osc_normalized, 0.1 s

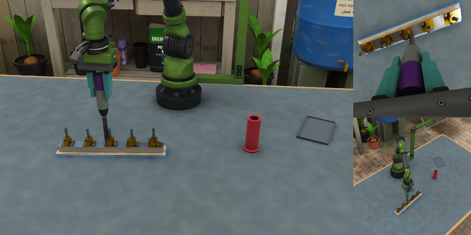R 349 -177 194, 0 0 -100, -8 -100 0, 31. Camera 1293 145 668, -86 -10 -50, -11 99 -1

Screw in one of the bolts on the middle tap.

[0.000, 0.000, 0.000, 0.000, 0.000, 0.000, 1.00]
